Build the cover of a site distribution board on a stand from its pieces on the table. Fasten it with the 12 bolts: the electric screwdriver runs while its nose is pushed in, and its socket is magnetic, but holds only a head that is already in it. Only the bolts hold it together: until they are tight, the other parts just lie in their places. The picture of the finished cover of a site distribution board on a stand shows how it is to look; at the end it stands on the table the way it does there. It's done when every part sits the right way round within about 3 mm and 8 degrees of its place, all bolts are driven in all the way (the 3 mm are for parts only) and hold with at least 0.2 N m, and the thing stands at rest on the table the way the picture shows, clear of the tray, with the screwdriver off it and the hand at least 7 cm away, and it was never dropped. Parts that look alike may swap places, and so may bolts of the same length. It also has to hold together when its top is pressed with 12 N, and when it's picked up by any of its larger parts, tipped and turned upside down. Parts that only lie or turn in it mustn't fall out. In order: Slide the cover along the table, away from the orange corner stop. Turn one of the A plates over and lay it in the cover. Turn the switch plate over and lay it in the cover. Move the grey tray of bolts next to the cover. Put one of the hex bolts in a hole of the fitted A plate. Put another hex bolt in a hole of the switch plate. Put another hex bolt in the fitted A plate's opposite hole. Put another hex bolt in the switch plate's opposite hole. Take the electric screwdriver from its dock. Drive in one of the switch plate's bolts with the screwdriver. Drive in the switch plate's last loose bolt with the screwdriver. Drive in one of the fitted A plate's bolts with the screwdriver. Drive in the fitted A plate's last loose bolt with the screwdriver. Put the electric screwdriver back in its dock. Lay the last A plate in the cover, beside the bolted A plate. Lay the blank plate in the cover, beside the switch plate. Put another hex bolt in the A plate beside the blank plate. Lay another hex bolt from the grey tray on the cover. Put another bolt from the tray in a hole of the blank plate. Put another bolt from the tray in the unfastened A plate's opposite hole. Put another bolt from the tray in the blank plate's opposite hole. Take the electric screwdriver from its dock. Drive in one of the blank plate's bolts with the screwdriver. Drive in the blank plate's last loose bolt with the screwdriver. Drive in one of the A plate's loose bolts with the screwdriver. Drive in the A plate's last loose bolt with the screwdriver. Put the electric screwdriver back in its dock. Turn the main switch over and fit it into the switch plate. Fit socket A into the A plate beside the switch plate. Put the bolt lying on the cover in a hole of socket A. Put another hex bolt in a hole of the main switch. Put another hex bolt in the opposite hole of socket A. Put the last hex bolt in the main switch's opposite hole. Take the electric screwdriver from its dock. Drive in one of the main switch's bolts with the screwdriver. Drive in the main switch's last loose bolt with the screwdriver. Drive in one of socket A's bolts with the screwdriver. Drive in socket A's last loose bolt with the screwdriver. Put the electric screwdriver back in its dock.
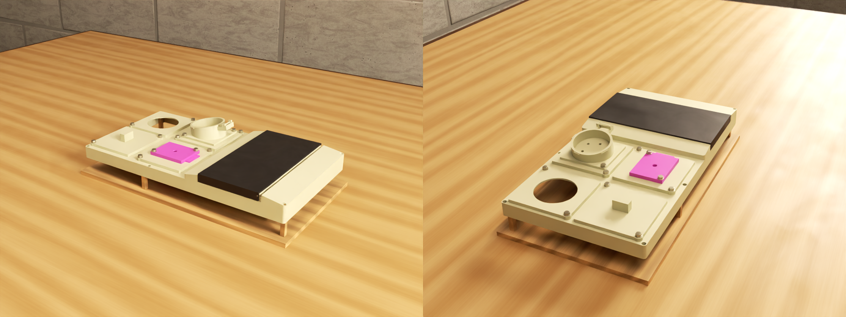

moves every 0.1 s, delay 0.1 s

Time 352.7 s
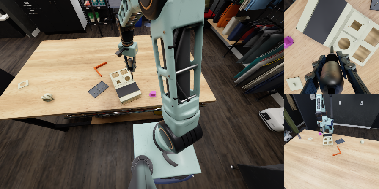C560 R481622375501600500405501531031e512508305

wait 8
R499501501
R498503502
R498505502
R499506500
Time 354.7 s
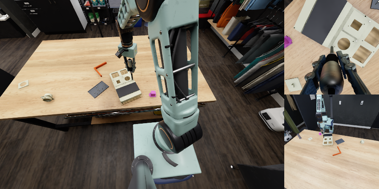C560 R481625376502600499405502532031e510510307

R499505499
hold
R500504499
R501505499
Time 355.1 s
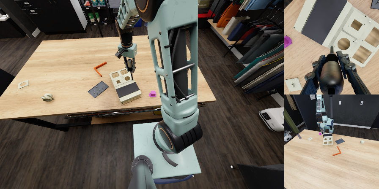C560 R480625376502600499405502532031e510510307

hold
R501505500
R500505500
hold
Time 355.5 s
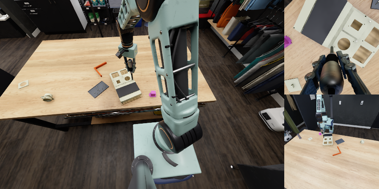C560 R481625376501600499405501531031e511510307

R499505500
R499505500
R499506499
hold
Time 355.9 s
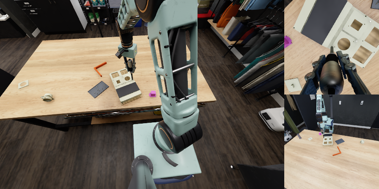C560 R480626376502600499405502532031e510510308

R500505499
hold
hold
R500505500
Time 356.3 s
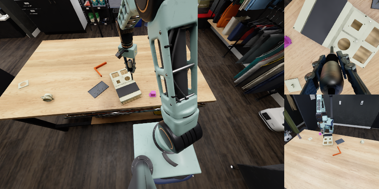C560 R481626376502600499405502532031e510510307

R500506500
hold
hold
hold
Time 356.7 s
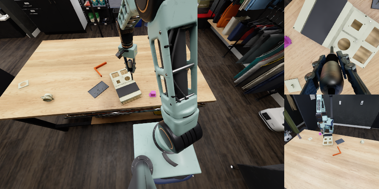C560 R481626376501600499405502532031e510510308

hold
hold
R500506499
hold
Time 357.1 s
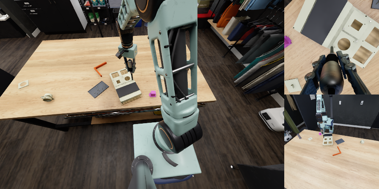C560 R481626376501600499405502532031e510510308

hold
hold
hold
hold
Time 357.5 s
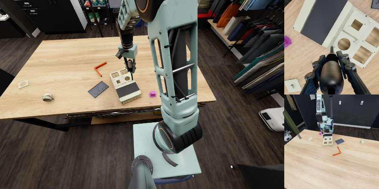C560 R481626376501600499405501531031e510510308

hold
R500506500
hold
hold
hold
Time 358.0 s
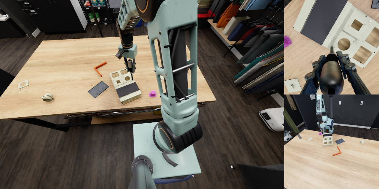C560 R481626376501600499405502531031e510510308

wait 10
R500504499
R500501499
R498500500499500498500
R493501503497500494500
R489503504495500490500
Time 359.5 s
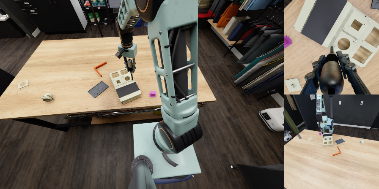C560 R480625376502600499405503531031e510510308

R487504505494500487500
R487505505494500487500
R487506506494500487500
R487507506494500487500
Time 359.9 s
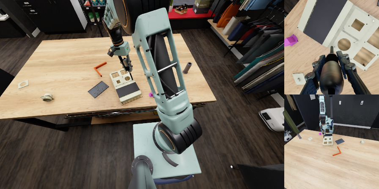C560 R475626378521597490408523530031e498520315

R488508506494500488500
R492506504496500491500
R496502502
R498498500
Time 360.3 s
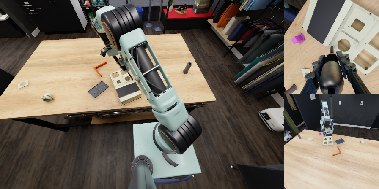C560 R470628380540590482414543527031e487535323

R498495501
R497492501
R497493501501500501500
R495494501502500505500
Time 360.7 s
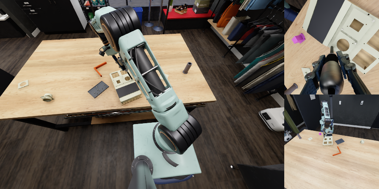C560 R469627381539590482414543528031e487535323

R491492502505500511500
R488490502507500516500
R485490502508500518500
R485492503508500518500
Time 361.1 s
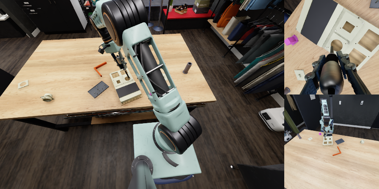C560 R465624382526596488409528530031e492527319

R488495502507500516500
R492499501505500511500
R495502501502500505500
R498503501501500502500
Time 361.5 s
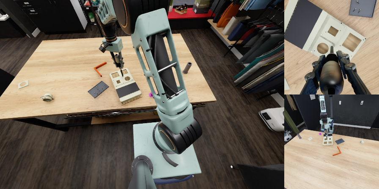C560 R459622383503600499405503531031e500518314

hold
hold
hold
hold
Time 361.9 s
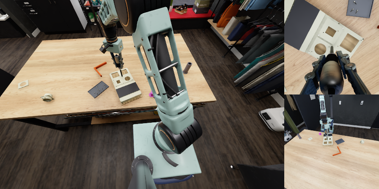C560 R459623383501600500405501531031e500518313

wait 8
R500502499
R500505498
R500506499
R500506500
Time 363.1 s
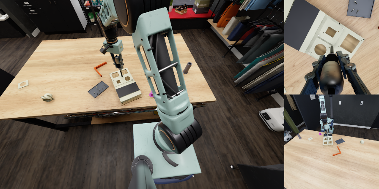C560 R459624382501600500405501531031e500518314

R500507500
hold
R500505499
R500506499
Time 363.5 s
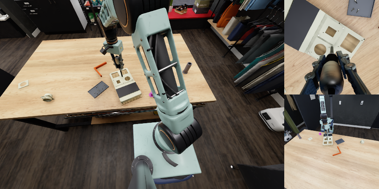C560 R459625383502600500405502531031e500518314

hold
hold
hold
R499506499
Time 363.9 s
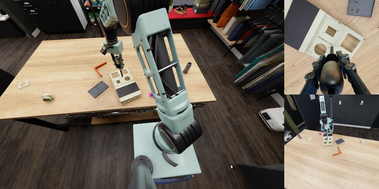C560 R459625383502600500405501531031e500518314

hold
R499506500
hold
R500506499
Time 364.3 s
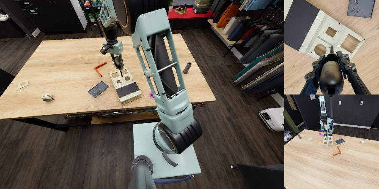C560 R459625383502600499405502531031e500518314

hold
R500506500
hold
hold
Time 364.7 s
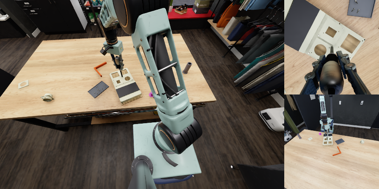C560 R459625383501600500405501531031e500518314

R500506500
hold
R500506500
hold
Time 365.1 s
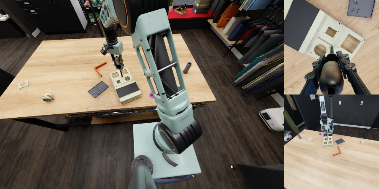C560 R459625383501600500405501531031e500518315

R500506500
R500506500
hold
hold
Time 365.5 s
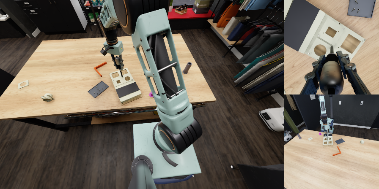C560 R459626383501600500405501531031e500519315

R500506500
hold
R500506500
hold
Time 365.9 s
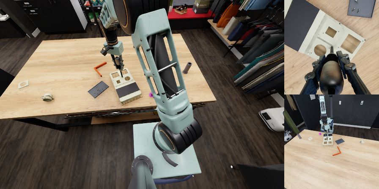C560 R459626383501600500405501531031e500519315

R500506500
hold
R500506500
R500506500
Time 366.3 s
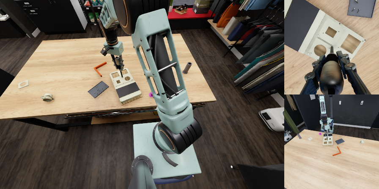C560 R459626383501600500405501531031e500519315

hold
R500506500
hold
R500507500
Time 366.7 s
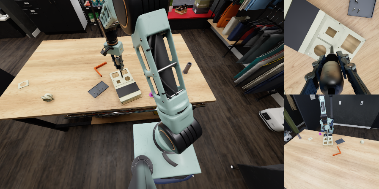C560 R459626383501600500405501530031e499519315

hold
R500506500
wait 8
R500505500
R500502500
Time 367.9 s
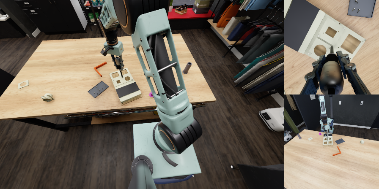C560 R459626383501600500405501531031e499519315

R501500500499500501500
R505501500499500505500
R510502501499500510500
R514503501498500514500
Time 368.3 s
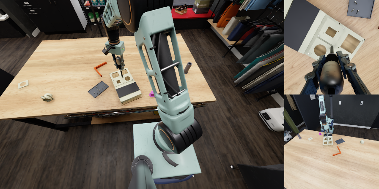C560 R460626383498600499405498531031e502517314

R515505502498500515500
R514506502498500515500
R513507502498501514500
R512507501498501514500
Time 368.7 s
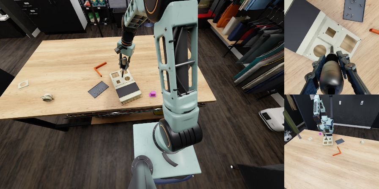C560 R467627384472596496409475531031e515514316

R510506500499500511500
R506503500500500506500
R502499499
R501496500
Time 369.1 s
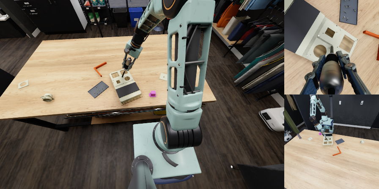C560 R471628384458591495413462533031e525514319

R503493500
R506493501
R511495502500500499500
R522495505500500498500
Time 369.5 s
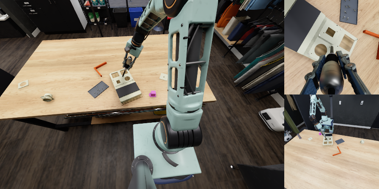C560 R473626384459591495413463532031e525513317

R534493507500500497500
R541493508500501496500
R543493508500501496500
R545493508500501496500
